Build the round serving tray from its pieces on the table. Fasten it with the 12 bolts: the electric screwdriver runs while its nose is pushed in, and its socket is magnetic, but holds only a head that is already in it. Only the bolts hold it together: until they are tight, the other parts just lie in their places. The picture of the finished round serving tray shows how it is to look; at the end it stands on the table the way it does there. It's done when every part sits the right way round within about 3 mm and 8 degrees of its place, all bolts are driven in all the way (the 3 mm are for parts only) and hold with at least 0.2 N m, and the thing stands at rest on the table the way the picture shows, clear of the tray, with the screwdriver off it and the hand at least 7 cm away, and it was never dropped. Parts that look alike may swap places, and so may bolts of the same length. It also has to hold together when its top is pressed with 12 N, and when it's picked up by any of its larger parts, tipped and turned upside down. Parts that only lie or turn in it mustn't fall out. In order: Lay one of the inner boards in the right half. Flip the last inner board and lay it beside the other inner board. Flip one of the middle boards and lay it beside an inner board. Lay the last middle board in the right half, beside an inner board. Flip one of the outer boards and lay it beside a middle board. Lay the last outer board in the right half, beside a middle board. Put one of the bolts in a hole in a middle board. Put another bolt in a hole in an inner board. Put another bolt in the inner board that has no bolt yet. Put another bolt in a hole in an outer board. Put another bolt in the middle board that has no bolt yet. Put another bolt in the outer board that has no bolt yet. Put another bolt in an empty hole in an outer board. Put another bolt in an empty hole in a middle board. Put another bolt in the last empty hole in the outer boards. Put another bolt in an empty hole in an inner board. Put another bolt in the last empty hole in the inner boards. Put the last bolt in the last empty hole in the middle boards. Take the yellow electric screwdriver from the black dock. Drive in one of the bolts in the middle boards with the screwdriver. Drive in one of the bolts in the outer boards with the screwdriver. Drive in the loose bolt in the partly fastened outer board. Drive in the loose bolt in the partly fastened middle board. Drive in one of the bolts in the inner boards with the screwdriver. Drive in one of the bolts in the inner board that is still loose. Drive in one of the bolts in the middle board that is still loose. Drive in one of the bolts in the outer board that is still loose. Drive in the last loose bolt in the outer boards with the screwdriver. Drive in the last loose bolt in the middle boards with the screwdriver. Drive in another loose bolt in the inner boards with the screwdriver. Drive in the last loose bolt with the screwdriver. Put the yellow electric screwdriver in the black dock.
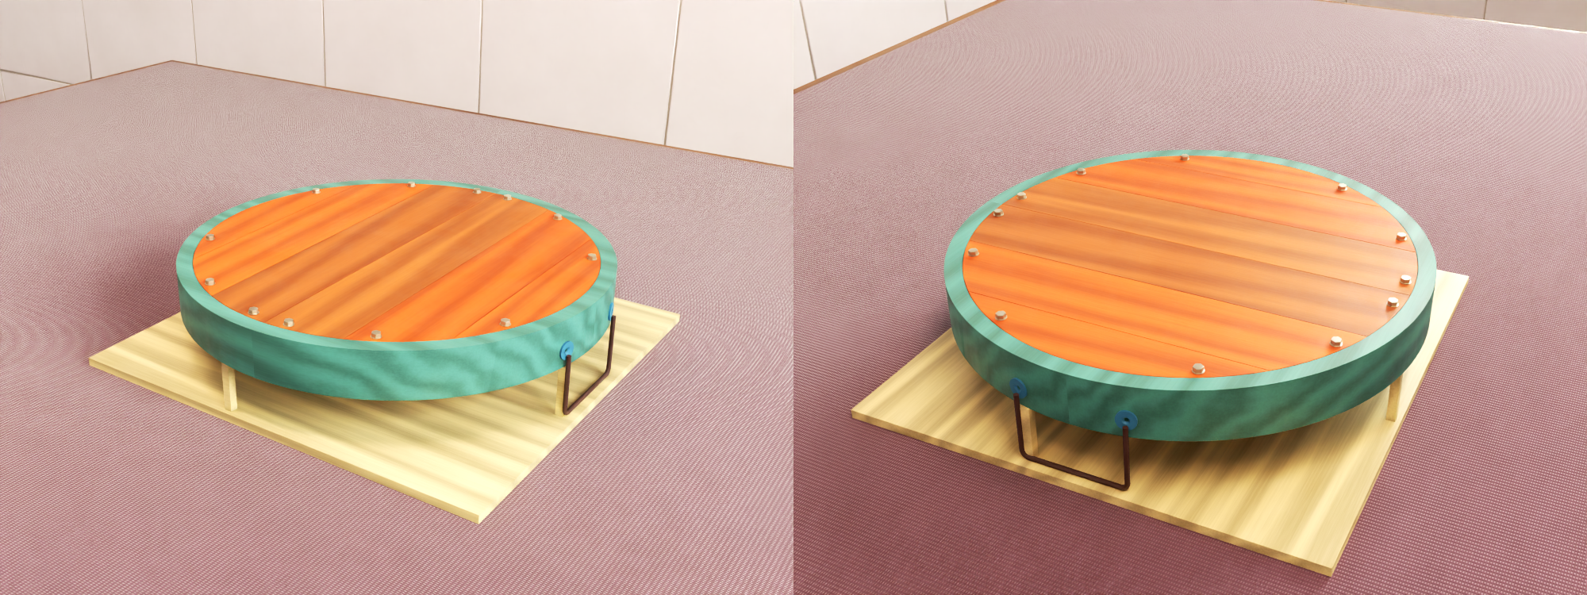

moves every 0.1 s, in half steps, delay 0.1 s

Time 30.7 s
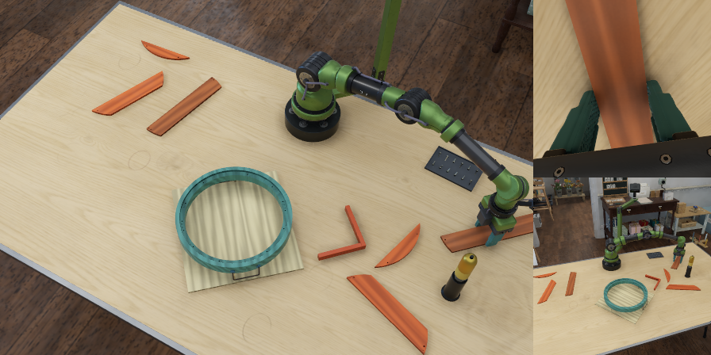C555 R650862452500600500527500404052e594791504

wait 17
R500496500
R500484498
R495472497
R479464497
R455466494
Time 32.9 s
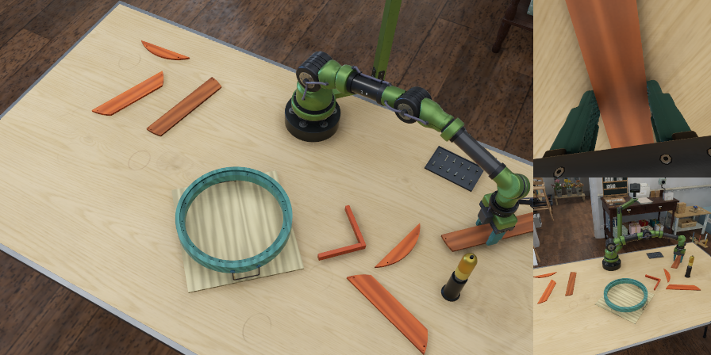C555 R650859452500600500527500404052e593789504

R430474490
R409480488
R396484485500502500500
R394484484
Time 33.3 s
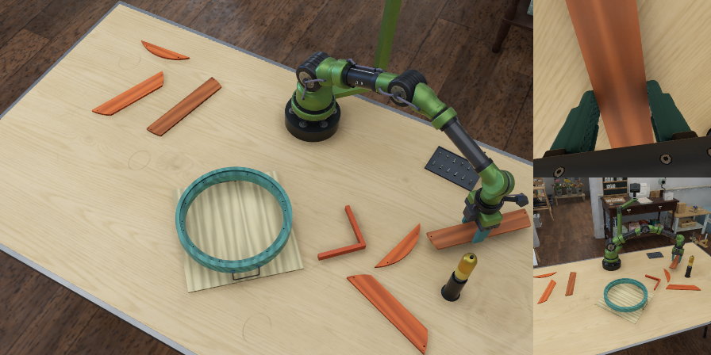C555 R636854450501600500527499404052e586773505

R392486486
R391484489
R391482492500500500500
R394480496
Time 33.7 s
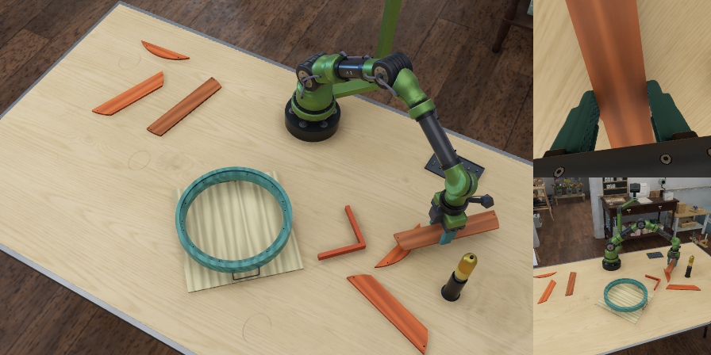C555 R613851446501600499527499404052e574760506

R396480502
R394482504500502500500
R392482505
R390482505
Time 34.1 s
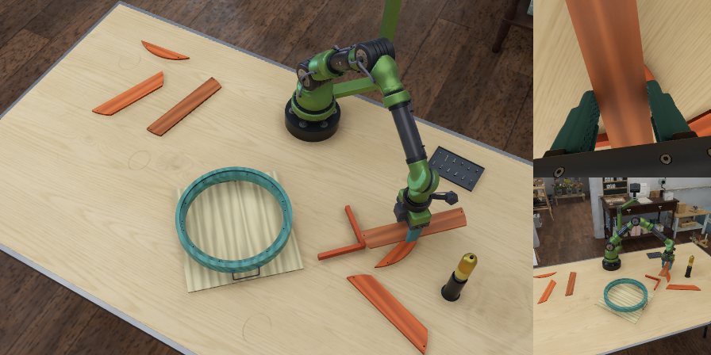C555 R590847446501600499526498404052e563751509

R392482505e446472515
R394482502498502500500
R394480502
R392480503
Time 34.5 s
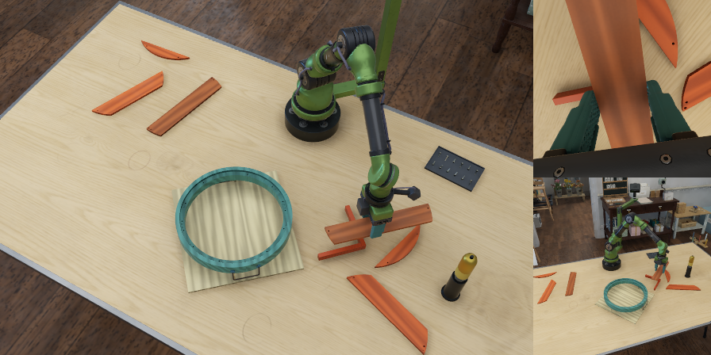C555 R567843447502600498526498403052e552744513

R389484501
R389492499
R390496497500502500500
R392498494
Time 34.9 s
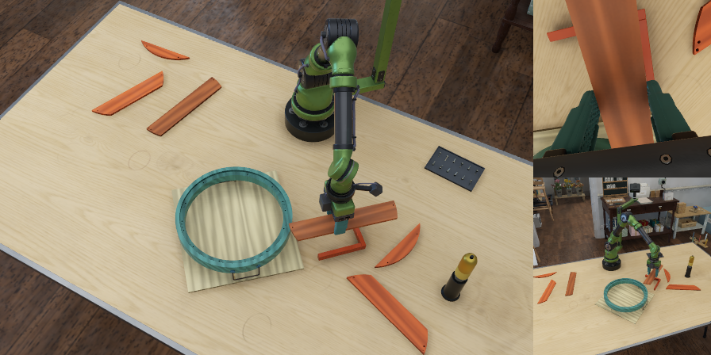C555 R544840447501600498525497403052e543742515

R391496492
R392496494498500500500
R392496494
R393496498
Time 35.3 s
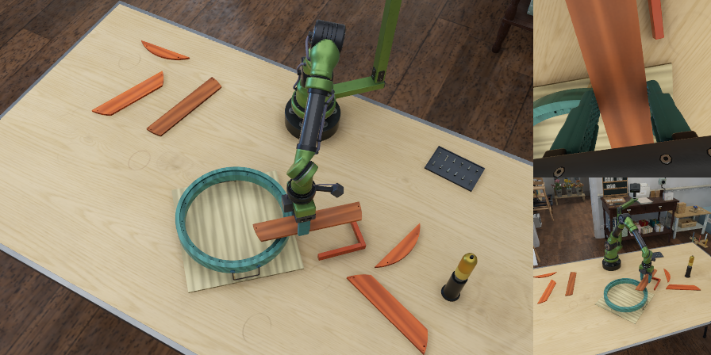C555 R521839446502600497525497403052e535742512

R393498500500502500500
R394500502
R392500505
R397500508498502500500
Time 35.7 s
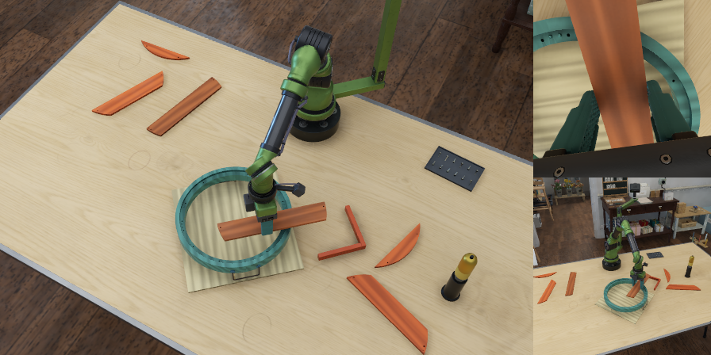C555 R498839445502600497524496403052e527745509

R412500508
R434498507
R460498505
R480500503500500500500
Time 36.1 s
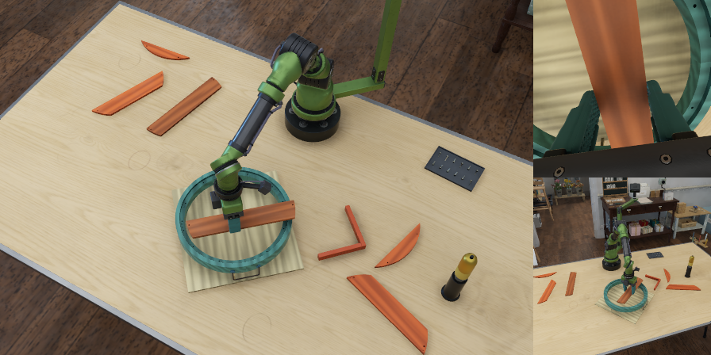C555 R478838447502600496523496403052e518749506

R492498502
R494498501
hold
R498500500
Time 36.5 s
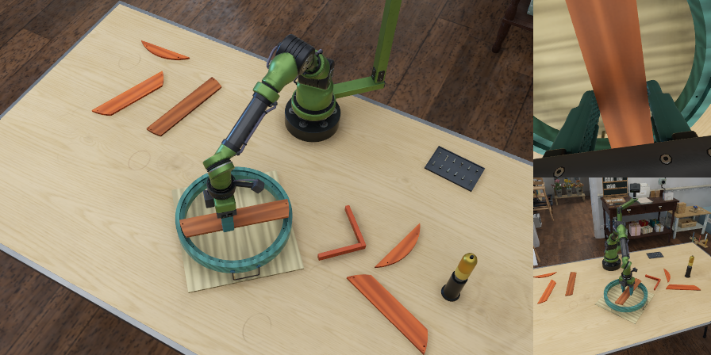C555 R476838447502600496523496403052e518749506

hold
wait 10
R502510501
R505520503
R504524501
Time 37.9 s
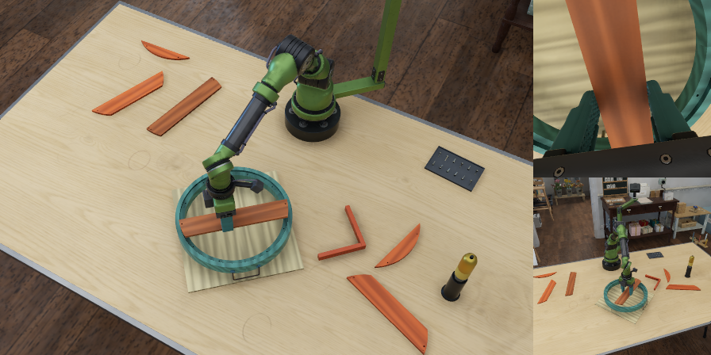C555 R476840448502600496523496403052e517750506

R500520500
R498516500
R496510501
R496504499
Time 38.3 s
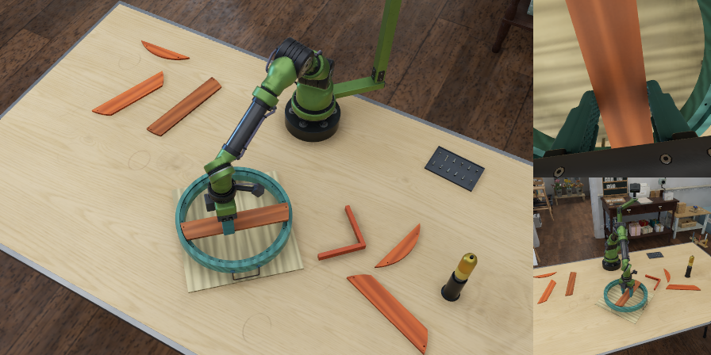C555 R476843448502600496523496403052e517750505

hold
R498500499503500503500
R500500498
R500504498505500503500
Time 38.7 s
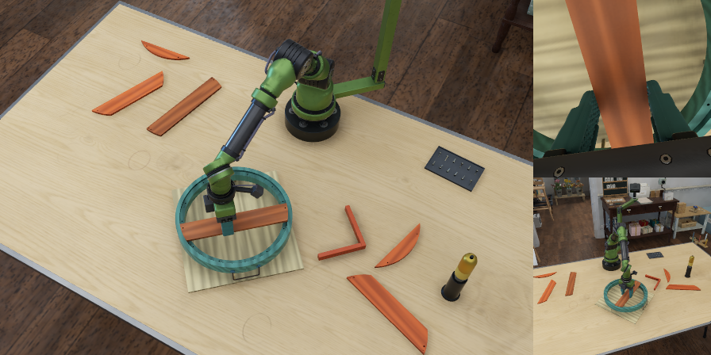C555 R476844448502600497523497403052e517751504

R500506500505498503500
R501506498
hold
hold
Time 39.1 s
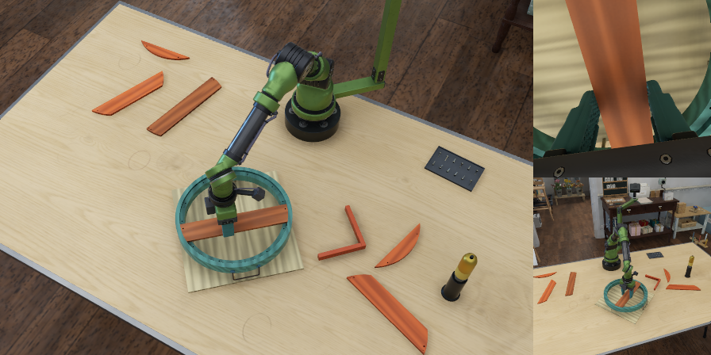C555 R476845447500600500524500403052e517752502

R500502500
hold
hold
R500502500
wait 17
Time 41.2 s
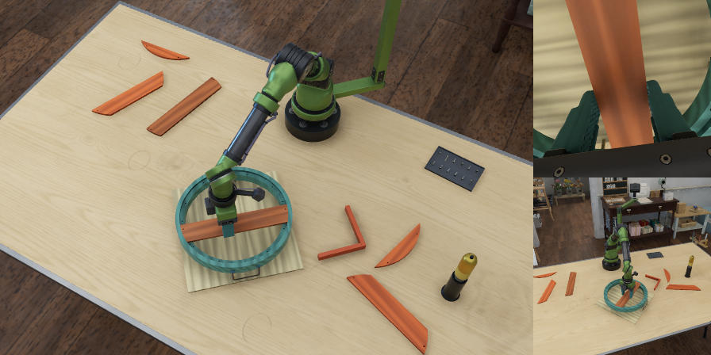C555 R476845447500600500523500403052e517752502

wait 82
R500500500500500500515
hold
hold
hold
hold
hold
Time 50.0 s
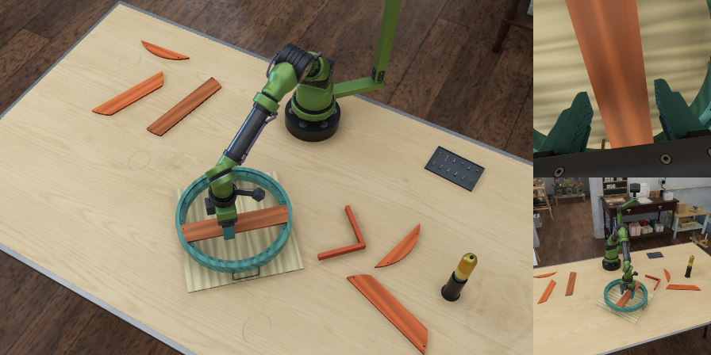C555 R476845447500600500524500403067e517752502

hold
R500490500
R500476502500500500513
R503460514500498500500
R504450534500496500500
R504444561500494500500
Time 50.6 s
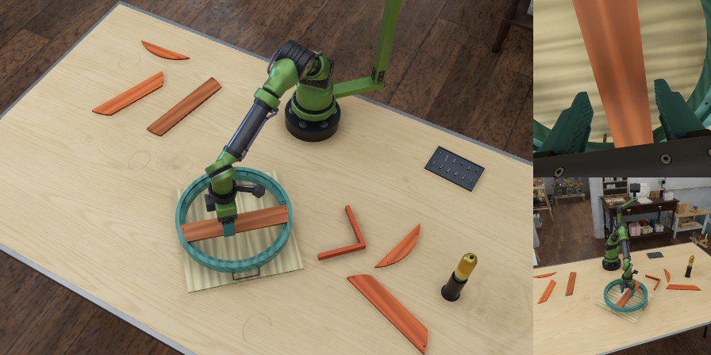C555 R476839449500600500524500403077e519748507

R505442581500490500500
R505444593500488500500
R504448598502488500500
R501450600502488500500
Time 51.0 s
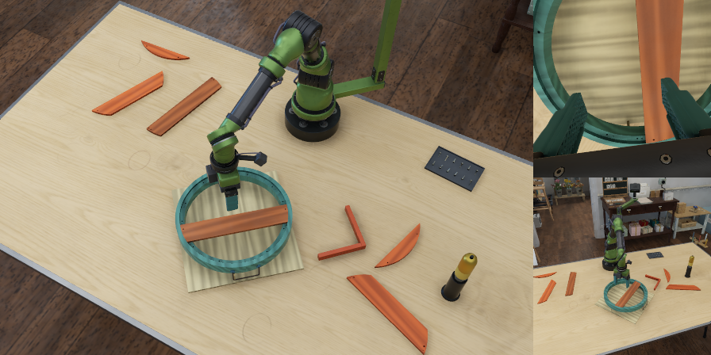C555 R477829464499600499530499405080e522740520

R499452601502488500500
R493458602502486500500
R490466605502486500500
R484474606502486500500
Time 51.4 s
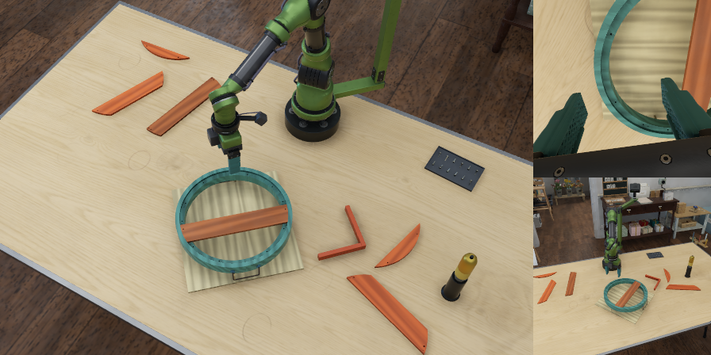C555 R477819485499600499539499408080e527733538

R479480603502486500500
R475490602502484500500
R471500603502484500500
R464510603502484500500
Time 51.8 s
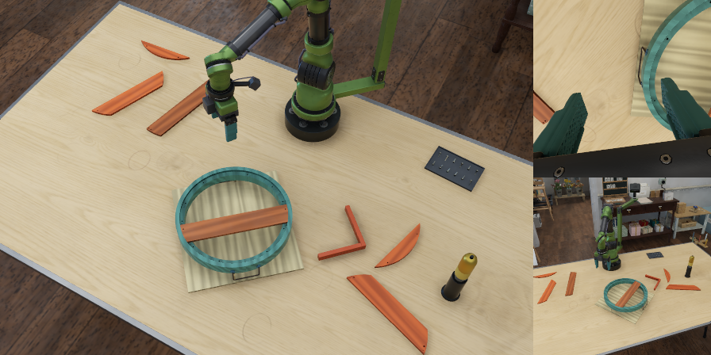C555 R472814507499600499549500413080e531732551

R458516602502484500500
R452526595500484500500
R447536588500484500500
R443546583502484500500
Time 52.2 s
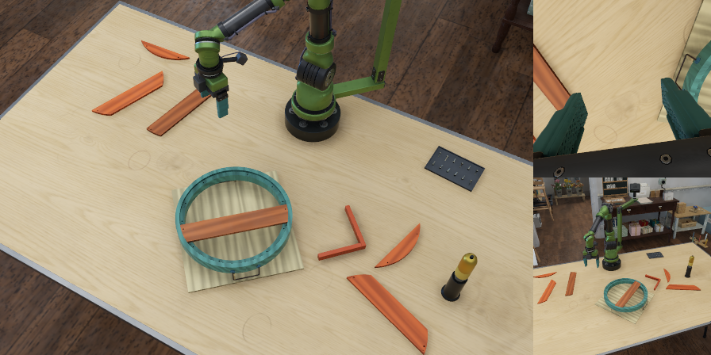C555 R463818529500600499559500419080e531732554

R440552578502484500500
R438558570500486500500e423522415
R436560562500486502500e411536408
R433564555501486504500e402550416
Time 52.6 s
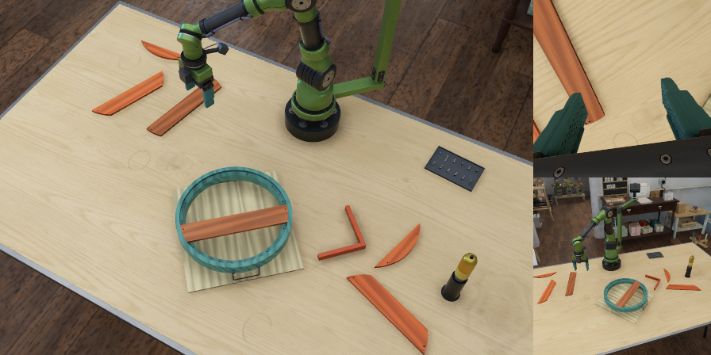C555 R449830547501600499568499427080e514737535

R434570552500488502500e394564432
R441570547500490502500e399578435
R449564539500490502500e408592431
R466552522e435580441
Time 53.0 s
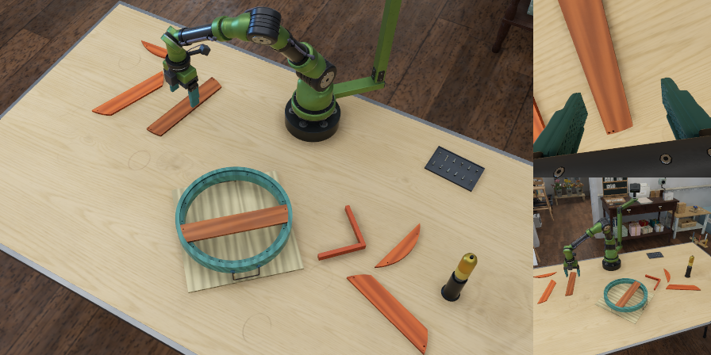C555 R436845558500600500574500433080e492753520

R483540508500496502500e463554464
R494524499
hold
hold
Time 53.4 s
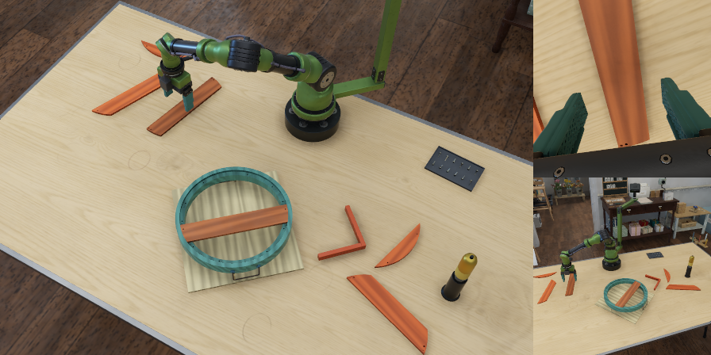C555 R433852560500600500576500435080e487760516

hold
hold
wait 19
R503504503500500500489
R506510507e494512493
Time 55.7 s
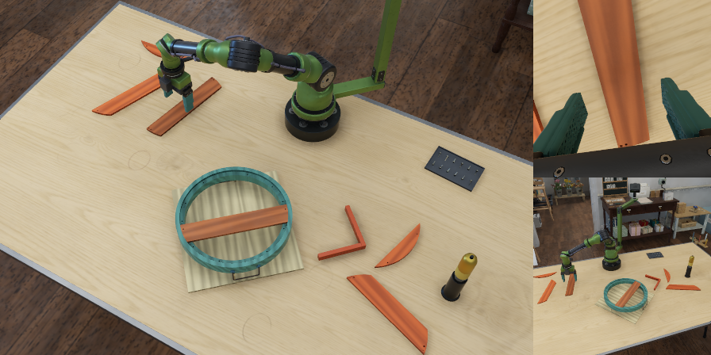C555 R433852560500600500576500435080e487760516

R511524514e486526485
R515536521e479540480
R515540521e477546479
R512534516e479542482
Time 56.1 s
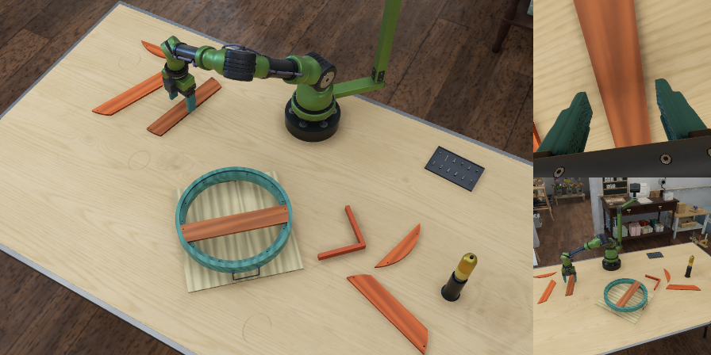C555 R435858563500600500576500435069e485765513

R506526509e485534487
R503522503
R502514500
R502506500
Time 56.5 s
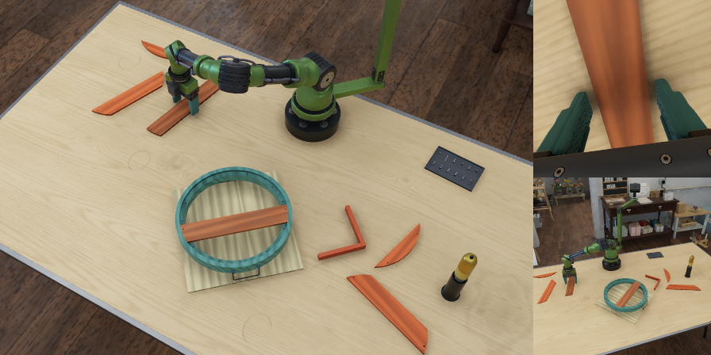C555 R437863565500600500576500435069e481772510

R500502500
hold
R500500500500502500470
hold
R500500500500500500500
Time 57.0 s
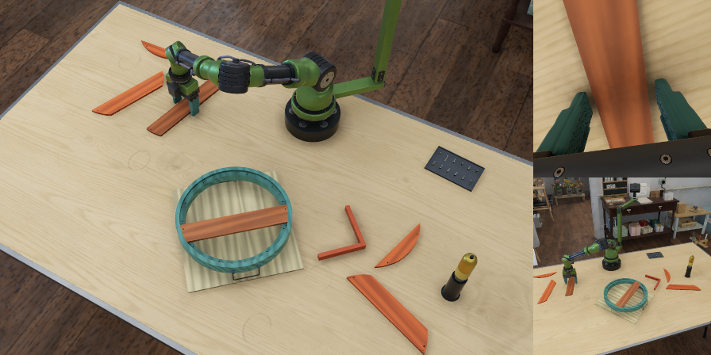C555 R437864565500600500576500435069e481772510

hold
hold
hold
hold
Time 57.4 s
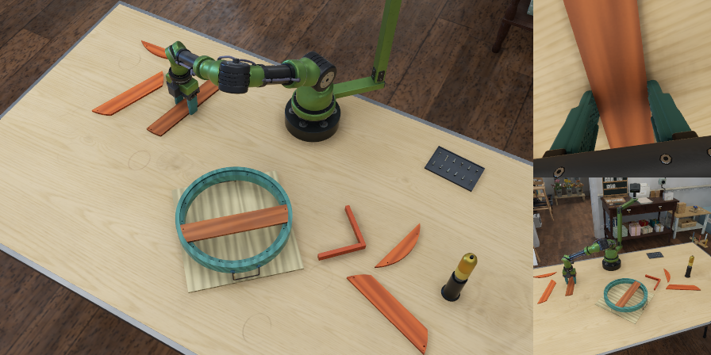C555 R437864565500600500576500435052e481772510

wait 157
R500494500e500508492
R500482498e505512485
R502470489500494500500e514502482
R505462476500486500500
R510460457500472500500
